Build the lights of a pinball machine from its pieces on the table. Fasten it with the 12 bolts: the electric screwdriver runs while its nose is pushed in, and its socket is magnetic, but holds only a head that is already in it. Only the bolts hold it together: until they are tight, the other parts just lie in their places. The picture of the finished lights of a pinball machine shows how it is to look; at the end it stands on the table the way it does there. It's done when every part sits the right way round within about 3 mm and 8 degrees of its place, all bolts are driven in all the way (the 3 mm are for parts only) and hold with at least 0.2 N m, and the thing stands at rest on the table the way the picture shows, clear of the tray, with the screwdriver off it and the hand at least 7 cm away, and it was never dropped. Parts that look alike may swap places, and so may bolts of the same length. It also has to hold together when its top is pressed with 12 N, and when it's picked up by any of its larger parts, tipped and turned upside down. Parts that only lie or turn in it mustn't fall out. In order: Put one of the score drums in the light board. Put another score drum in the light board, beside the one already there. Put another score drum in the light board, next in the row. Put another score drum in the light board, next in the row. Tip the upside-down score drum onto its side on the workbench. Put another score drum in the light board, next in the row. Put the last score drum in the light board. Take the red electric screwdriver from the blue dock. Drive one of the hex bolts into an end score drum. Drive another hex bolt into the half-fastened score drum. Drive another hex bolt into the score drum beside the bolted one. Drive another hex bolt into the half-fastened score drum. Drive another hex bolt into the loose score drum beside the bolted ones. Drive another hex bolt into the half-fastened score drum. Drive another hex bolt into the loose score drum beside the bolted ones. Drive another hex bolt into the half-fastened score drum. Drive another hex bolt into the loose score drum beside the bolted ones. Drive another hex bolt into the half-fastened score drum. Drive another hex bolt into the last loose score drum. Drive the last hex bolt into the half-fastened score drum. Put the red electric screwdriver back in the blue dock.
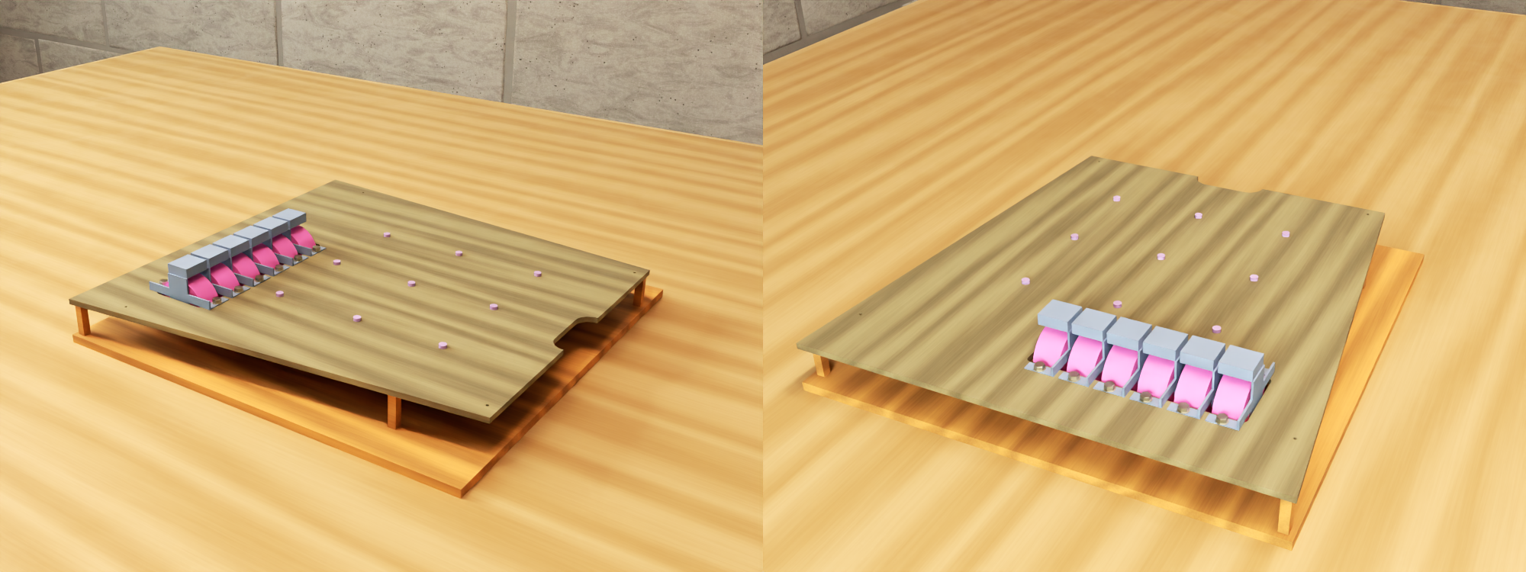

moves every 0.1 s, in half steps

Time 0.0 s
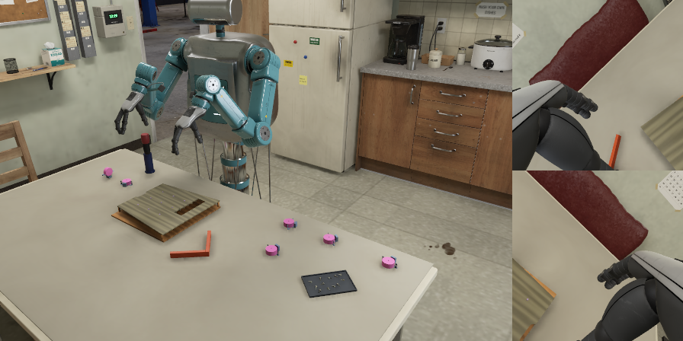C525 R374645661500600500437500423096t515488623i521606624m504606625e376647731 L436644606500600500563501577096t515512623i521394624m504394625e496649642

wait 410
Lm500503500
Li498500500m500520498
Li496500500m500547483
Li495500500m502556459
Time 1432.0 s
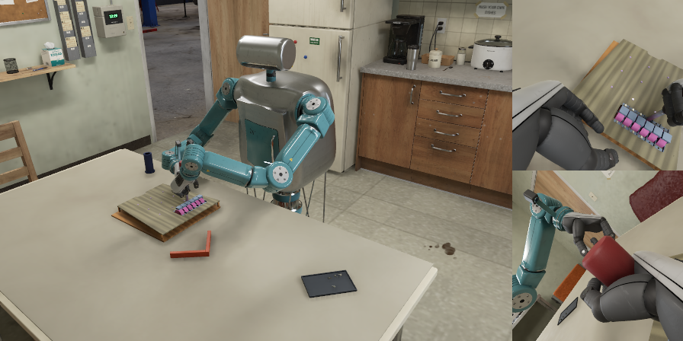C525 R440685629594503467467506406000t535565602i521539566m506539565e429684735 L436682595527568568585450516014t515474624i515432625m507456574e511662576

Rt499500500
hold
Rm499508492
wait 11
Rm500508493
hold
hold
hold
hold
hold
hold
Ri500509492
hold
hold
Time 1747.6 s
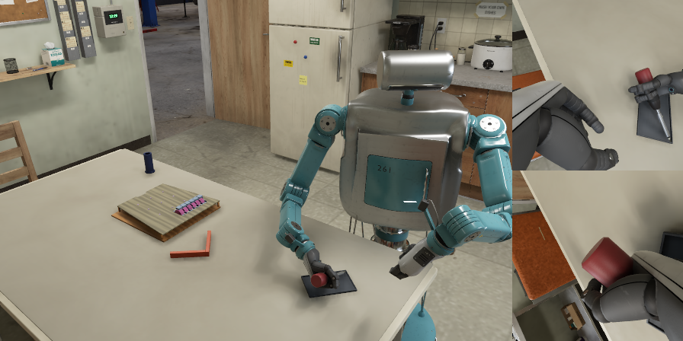C525 R556705497581481445493590457000t534565602i520539566m506539565e529694607 L588682484491568573566450555014t515474624i515432625m507456574e663662503

Ri501508491
hold
R500500500500500502500
hold
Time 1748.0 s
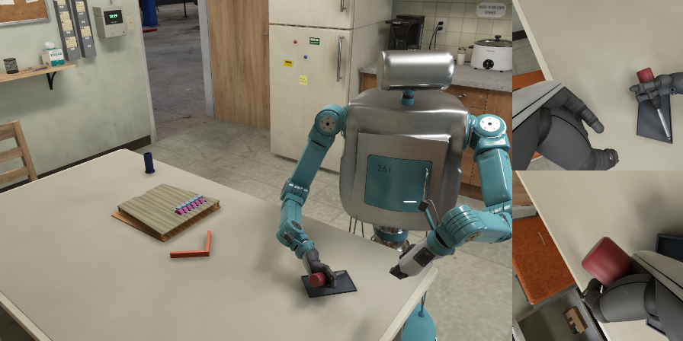C525 R555705497580481443492590458000t534565602i520539565m506539565e530694608 L588682484491568573566450555014t515474624i515432625m507456574e663662503

hold
hold
hold
hold
Rm499508492
hold
hold
Ri501509492
Rm500508493
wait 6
Rm501508493
hold
hold
hold
hold
hold
R502498502
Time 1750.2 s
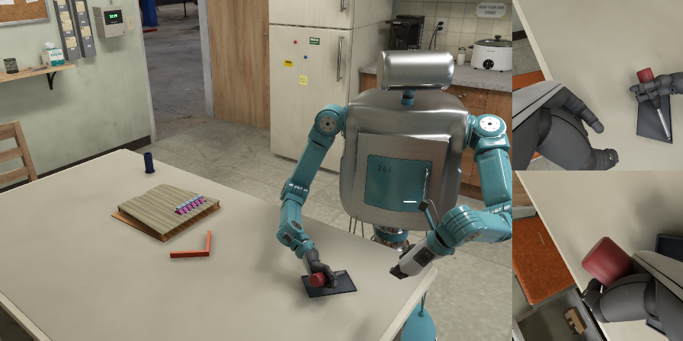C525 R555705497580481443491590458000t534565602i520539566m506539565e530694608 L588682484491568573566450555014t515474624i515432625m507456574e663662503

R505498503
R505500505
R505500505m499508493
hold
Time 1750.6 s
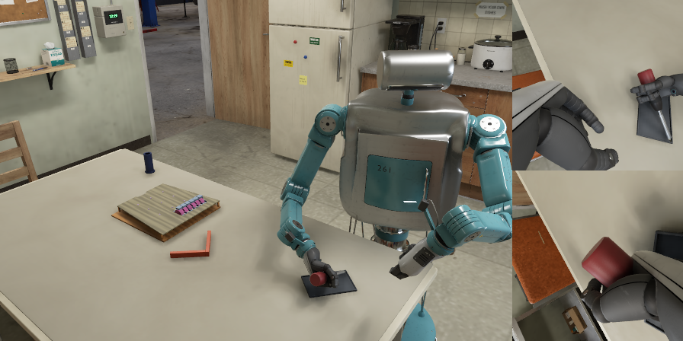C525 R556705498580481443491590458000t534565602i520539566m506539565e530694609 L588682484491568573566450555014t515474624i515432625m507456574e662662503

R503500504
hold
R503500504
hold
R504500501
R502498502
Rm501508492
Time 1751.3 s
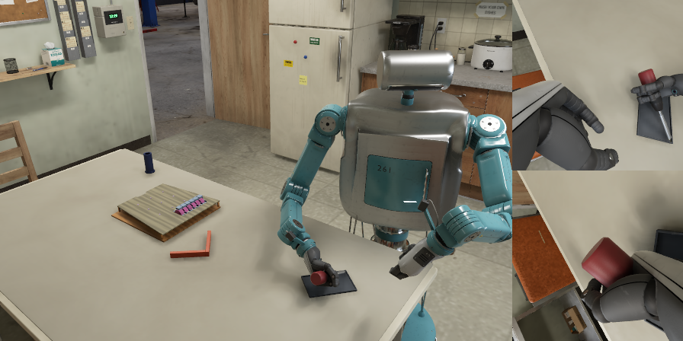C525 R556705498580481443491590458000t534565602i520539566m505540565e530694609 L588682484491568573566450555014t515474624i515432625m507456574e662662503

R503500504
hold
R502502502
hold
R502502502
hold
hold
Rm500508492
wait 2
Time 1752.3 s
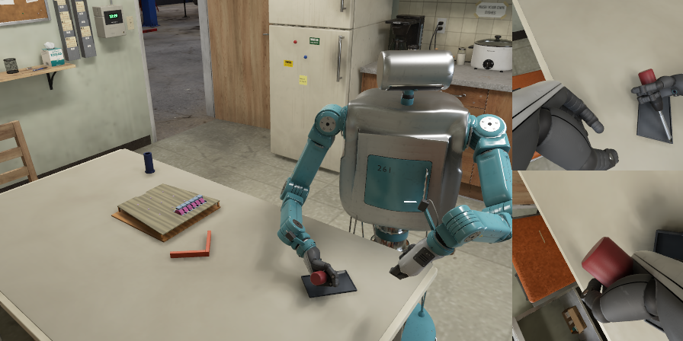C525 R556705498580481444491590458000t534565602i520539566m506539565e530694609 L588682484491568573566450555014t515474624i515432625m507456574e663662503

hold
hold
Rm499508492
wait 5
Rm500508492
hold
hold
Rm501508492
hold
hold
hold
hold
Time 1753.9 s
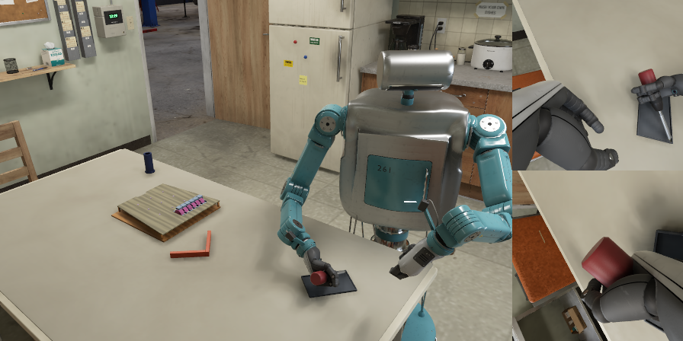C525 R556705498580481443491590458000t534565602i520539566m506539565e530694609 L588682484491568573566450555014t515474624i515432625m507456574e662662503

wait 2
R500500500
R498498498
R495496495
R493496493m500508492
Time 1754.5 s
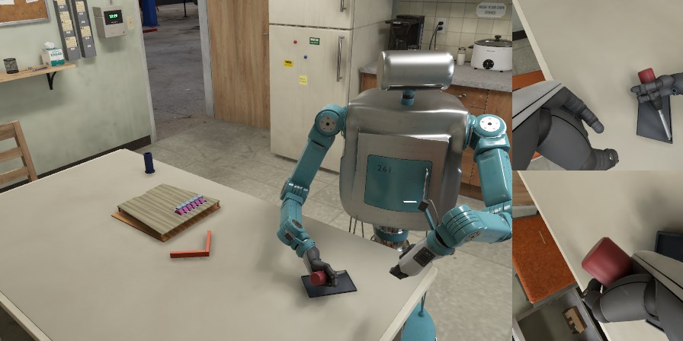C525 R556705498580481443491590458000t534565602i520539566m506539565e530694609 L588682484491568573566450555014t515474624i515432625m507456574e663662503

R495496493
R495496495
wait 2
Rm499508492
Ri502508491
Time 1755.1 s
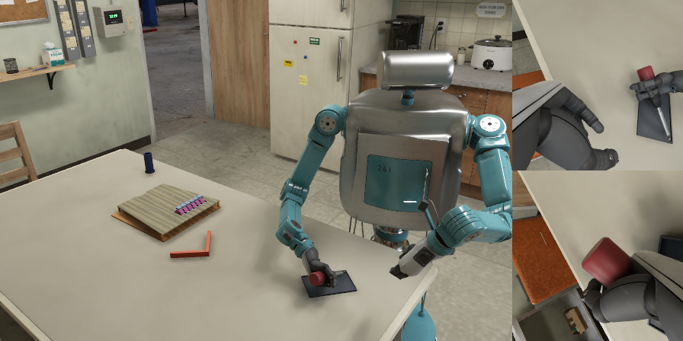C525 R555704497580481443491590458000t534565602i520539566m505539565e529694608 L588682484491568573566450555014t515474624i515432625m507456574e662662503

hold
hold
hold
Rm501508492
Ri501509492
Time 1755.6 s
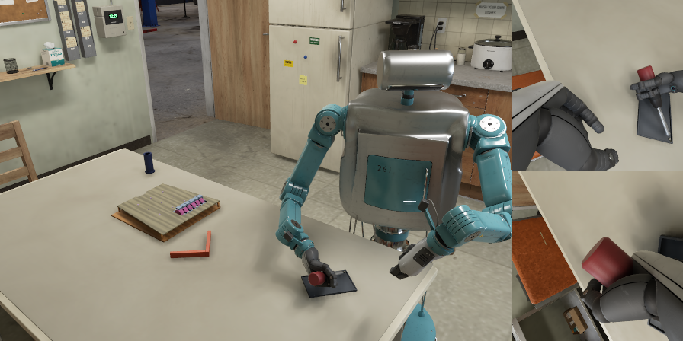C525 R555704497580481443491590458000t534565602i521539565m505539564e529694608 L588682484491568573566450555014t515474624i515432625m507456574e662662503

hold
hold
hold
Rm500508493
Ri501509492
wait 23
Ri501509493
hold
hold
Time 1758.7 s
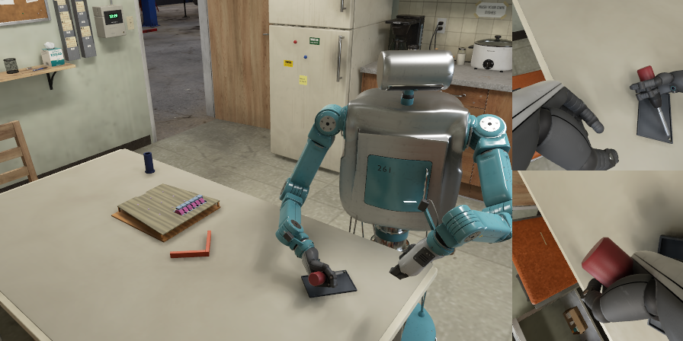C525 R555704497580481443491590458000t534565602i520540566m505539565e529694608 L588682484491568573566450555014t515474624i515432625m507456574e663662503

hold
hold
Ri501509492
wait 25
R504500499
R510502496500494500500
R513504496500490500500
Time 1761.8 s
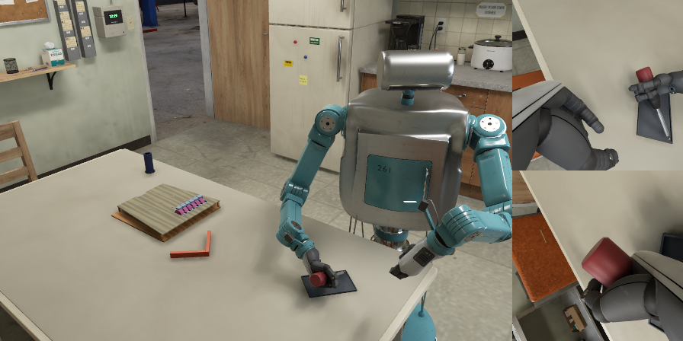C525 R556705496581480445493590457000t534565602i520540566m505539565e529694607 L588682484491568573566450555014t515474624i515432625m507456574e662662503

R516504497500490502500
R512502500500492502500
R506502501i502508491
hold
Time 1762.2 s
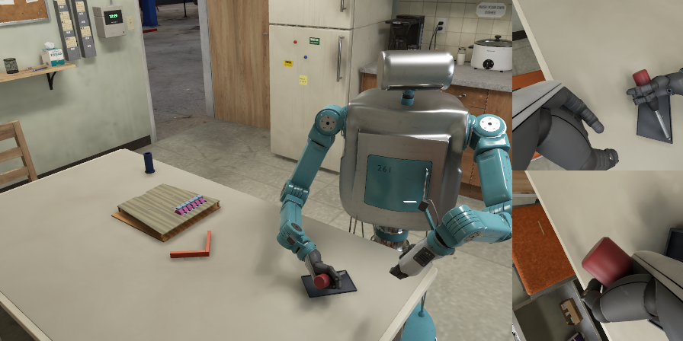C525 R558705496584481449495590457000t534565602i521539566m506539565e529694605 L588682484491568573566450555014t515474624i515432625m507456574e663662503

hold
Rm499508492
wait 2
Ri501509492
hold
Rm500508493
R500500500500498500500
Ri501509492
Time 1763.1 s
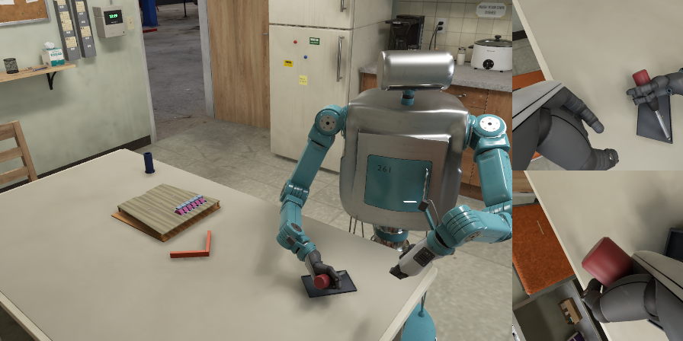C525 R558705496584481449495590458000t534565602i521539565m505539565e529694604 L588682484491568573566450555014t515474624i515432625m507456574e663662503

hold
hold
hold
Rm501508493
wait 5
Ri500509492
hold
hold
Rm499508492
R502498502
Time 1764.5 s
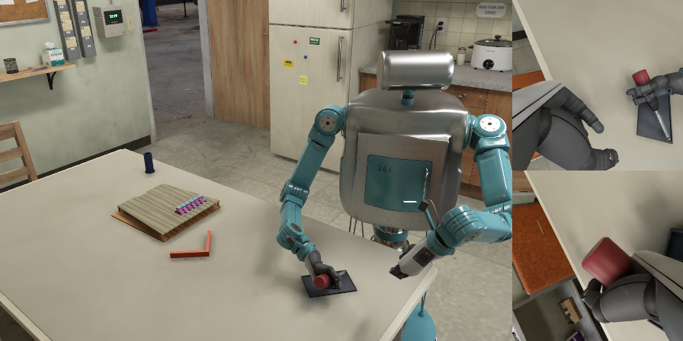C525 R558705496584481450495590458000t534565602i520540566m505539565e529694604 L588682484491568573566450555014t515474624i515432625m507456574e663662503

R505498503
R505500505
R503500506i502509492
R503498504
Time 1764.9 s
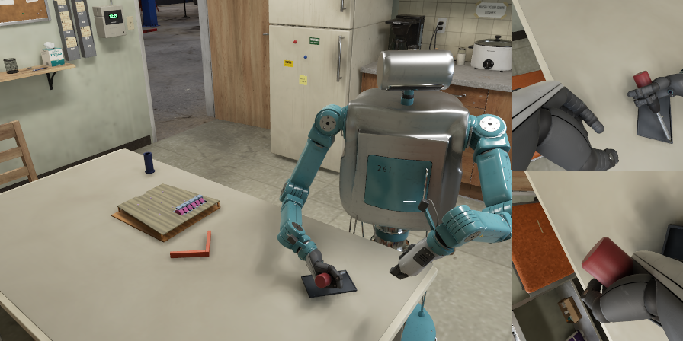C525 R559705497584481450495590458000t534565602i520539566m505539565e529694605 L588682484491568573566450555014t515474624i515432625m507456574e663662503

R502498502
R502498502m501508493
hold
R502498502
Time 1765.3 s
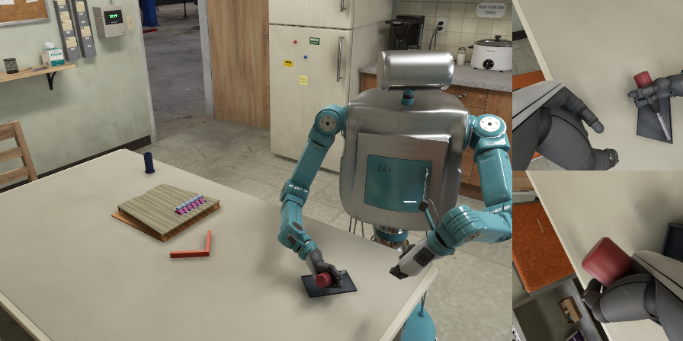C525 R559705498584481450495590457000t534565602i520539566m506539565e529694606 L588682484491568573566450555014t515474624i515432625m507456574e662662503

R500496502
hold
R500496500
hold
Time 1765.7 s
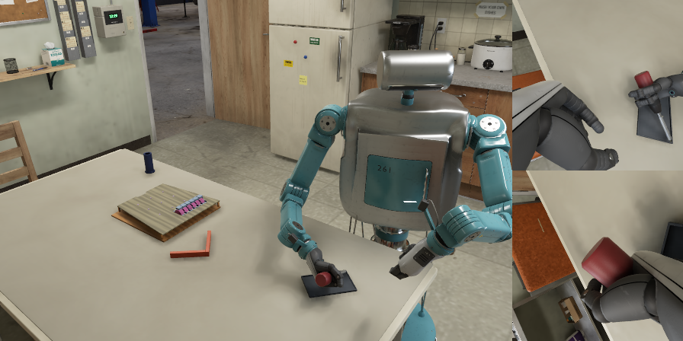C525 R559704498584480450495590457000t534565602i520539566m506539565e529694606 L588682484491568573566450555014t515474624i515432625m507456574e663662503

Rm500508492
R500500500
R500502500
hold
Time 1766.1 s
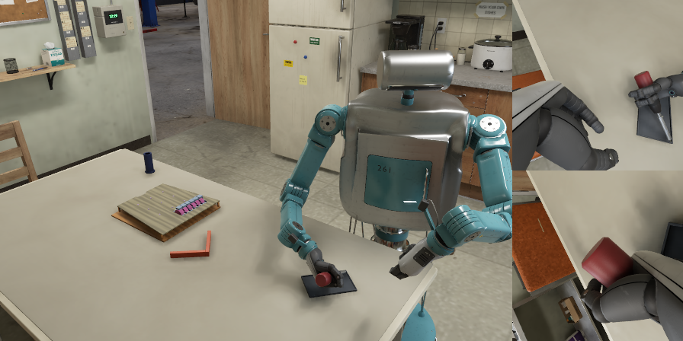C525 R559705498584480450495590457000t534565602i520539566m506539565e529694606 L588682484491568573566450555014t515474624i515432625m507456574e663662503

R500502500
hold
hold
hold
hold
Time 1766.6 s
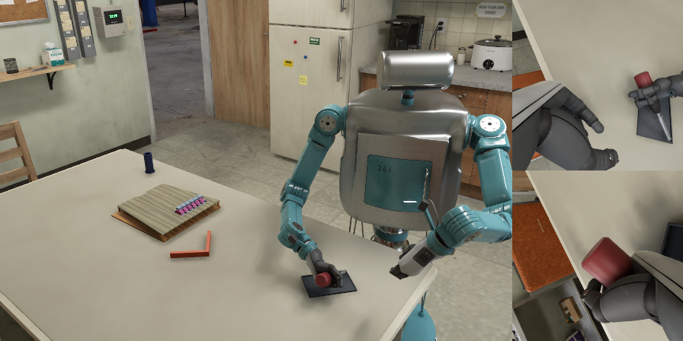C525 R559705498584480450495590457000t534565602i520539566m506539565e529694606 L588682484491568573566450555014t515474624i515432625m507456574e663662503

hold
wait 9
Ri501508491
hold
hold
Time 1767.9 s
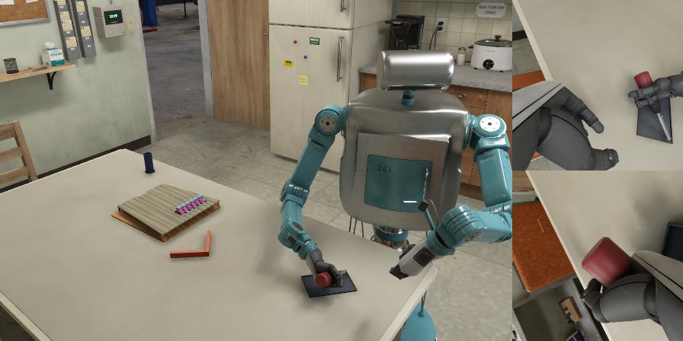C525 R559705498584480450495590457000t534565602i520539565m506539564e529694606 L588682484491568573566450555014t515474624i515432625m507456574e663662503

hold
Ri501509492
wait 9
Rm499508492
hold
hold
hold
hold
Rm501508493
hold
hold
hold
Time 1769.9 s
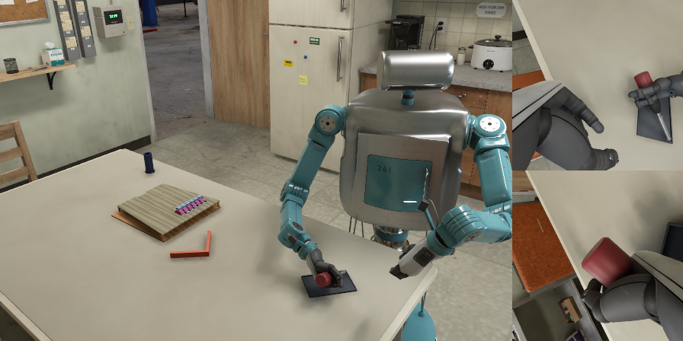C525 R559705498584480450495590457000t534565602i520539565m505539565e529694606 L588682484491568573566450555014t515474624i515432625m507456574e663662503

hold
hold
R500496500
R497484494
R497472492496498503500
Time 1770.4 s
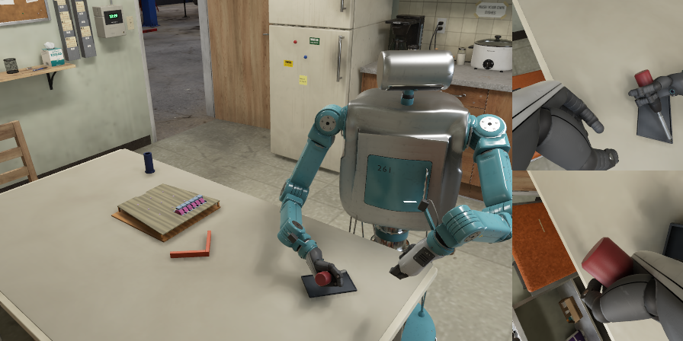C525 R559703497584480450495590457000t534565602i520539565m505539565e529694605 L588682484491568573566450555014t515474624i515432625m507456574e662662503

R506460499487492504500
R517454507477484506500
R524452512471480507500
R525454516470480505500
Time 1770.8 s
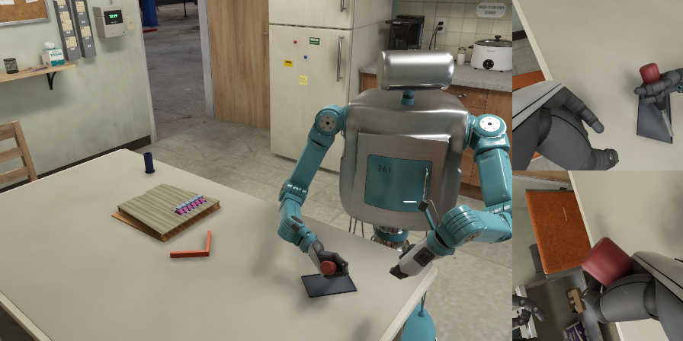C525 R562695499589477461497583444000t534565602i520539565m505539565e528693604 L588682484491568573566450555014t515474624i515432625m507456574e663662503

R525454518470480505500
R524456520469478507500i502509493
R522458523469478507500
R520460525468480505500
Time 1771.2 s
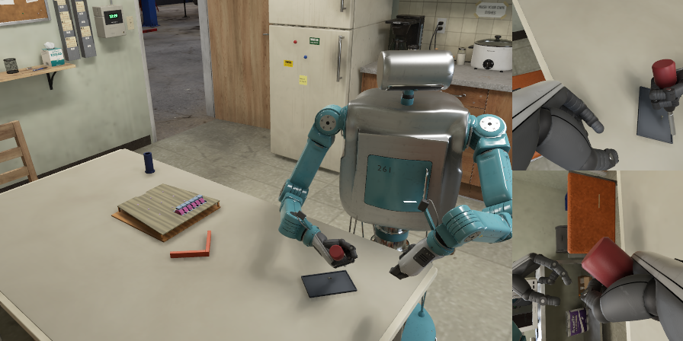C525 R568684505595475484505565425000t534565602i521540566m506539565e528693603 L588682484491568573566450555014t515474624i515432625m507456574e663662503

R519462527468478505500
R517464528470478505500i501509492
R517466530471480507500
R518468532469480507500
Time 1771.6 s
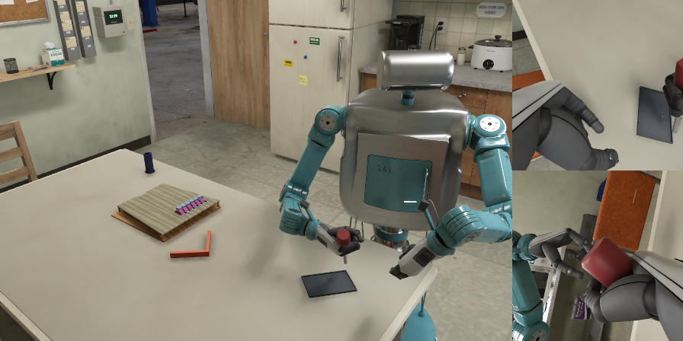C525 R572677512597478504514547413000t534565602i521540566m506539565e528693602 L588682484491568573566450555014t515474624i515432625m507456574e662662503

R516470534468478505500
R514472534468478505500i501509492
R512474536469478507500
R510476537469478507500
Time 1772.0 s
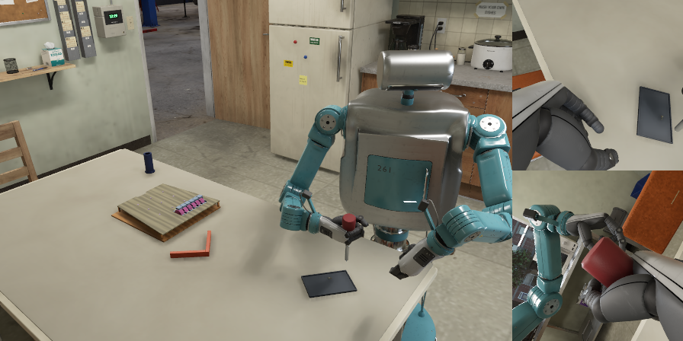C525 R575671520596485524527527408000t534565602i520540566m506539565e528693601 L588682484491568573566450555014t515474624i515432625m507456574e662662503

R510480537469478507500
R508484535470480505500
R506486534470480505500
R503490530474482504500m500508492
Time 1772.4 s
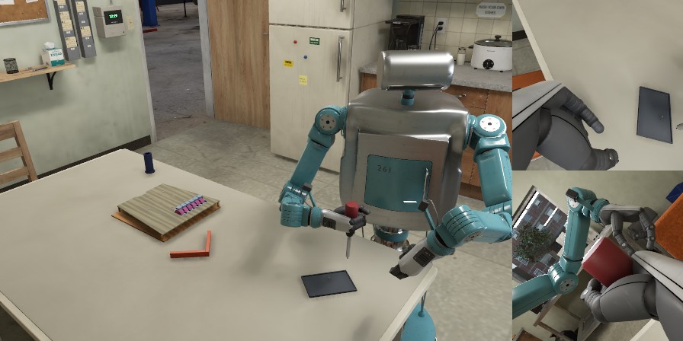C525 R577668528592496540540508409000t534565602i520540566m506539565e528693600 L588682484491568573566450555014t515474624i515432625m507456574e662662503

R501494516487490504500
hold
hold
R500500500498500500500
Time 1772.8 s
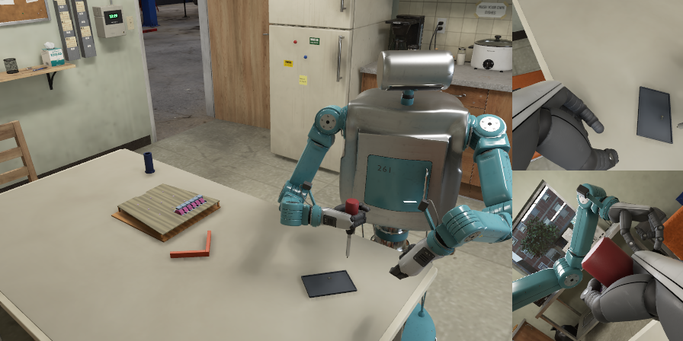C525 R577668529591498542542505410000t534565602i520540566m505539565e527692599 L588682484491568573566450555014t515474624i515432625m507456574e663662503

hold
hold
hold
hold
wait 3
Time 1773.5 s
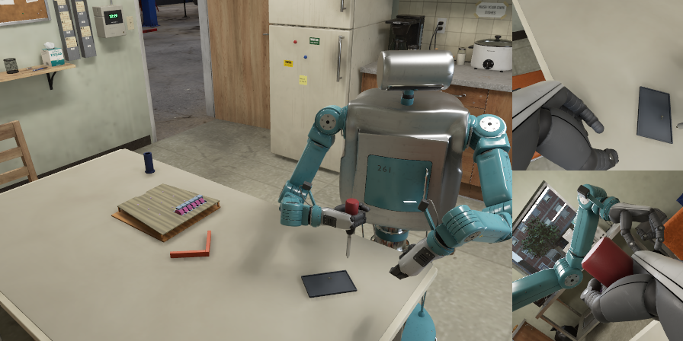C525 R577668529591498542542505410000t534565602i520540566m505539565e528693599 L588682484491568573566450555014t515474624i515432625m507456574e663662503

hold
hold
hold
hold
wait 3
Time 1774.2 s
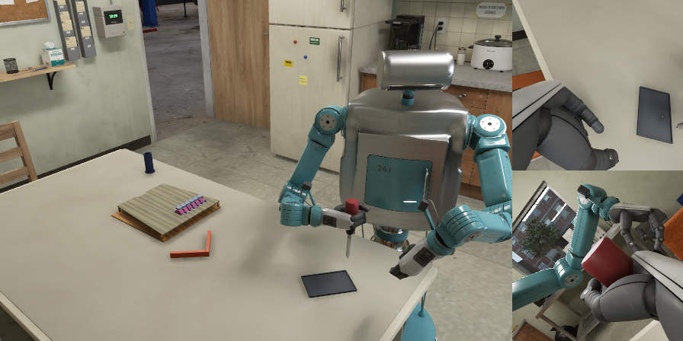C525 R577668529591498542542505410000t534565602i520540566m505539565e528693599 L588682484491568573566450555014t515474624i515432625m507456574e663662503

hold
hold
Rm499507492
Ri501508491
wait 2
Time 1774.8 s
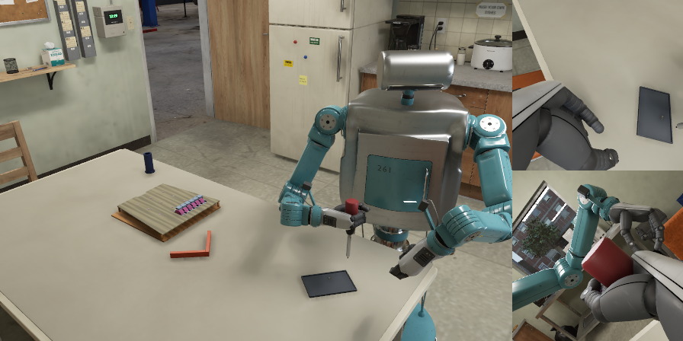C525 R577668529591498542542505410000t534565602i520539565m505539564e528693599 L588682484491568573566450555014t515474624i515432625m507456574e663662503

B499496497
Ri501509492m501508492 B497486491
B494473482
B490461473
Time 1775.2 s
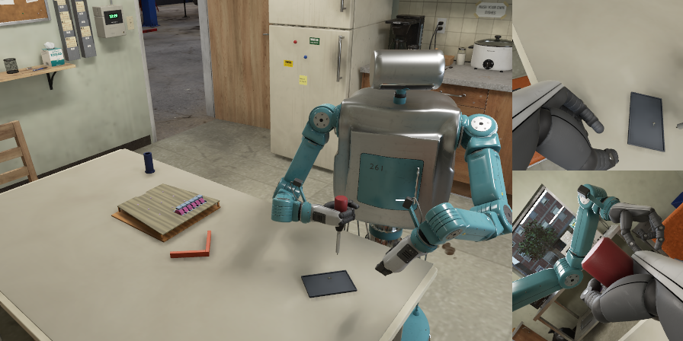C525 R567668536592498539539505408000t534565602i520539565m505539564e522693605 L576682489493568573569450553014t515474624i515432625m507456574e655662505

B487452466
B485445462
B485442460
B485443459
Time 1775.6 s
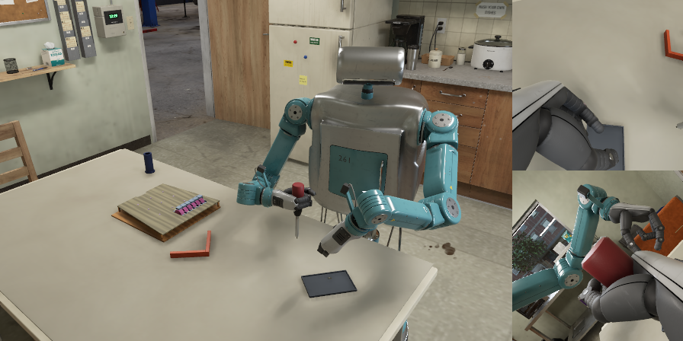C525 R538668558596498527528505404000t534565602i520539565m505539564e503693631 L542682511502568573574450544014t515474624i515432625m507456574e623662517

B486446461
B487452466
B490461473
B493473481
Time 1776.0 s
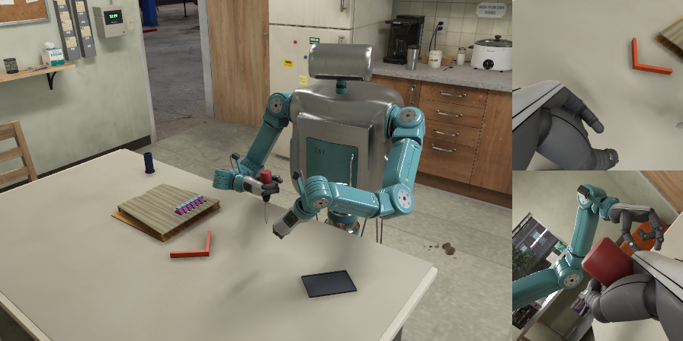C525 R517668579598498518518505402000t534565602i520539565m505539564e488693657 L516681532510568573578450537014t515474624i515432625m507456574e595662530

B497486490
Ri501509493 B499494495
Rm500508493 B501489492
B501475484
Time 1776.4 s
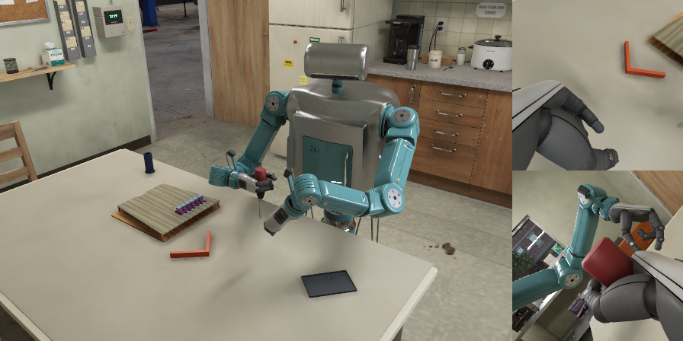C525 R512668583599499515515505401000t534565602i520539566m505539565e485693663 L510682536511568573579450535014t515474624i515432625m507456574e588662534

B501461476
B500450469
B500443464
B500439462
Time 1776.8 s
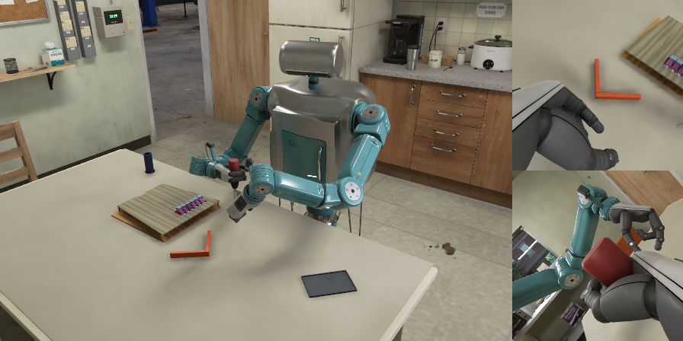C525 R488668604600498505506505400000t534565602i520539566m505539565e470693683 L481682557518568571582450526014t515474624i515432625m507456574e562662545

B501439461
B501442463
B500449467
B500458472
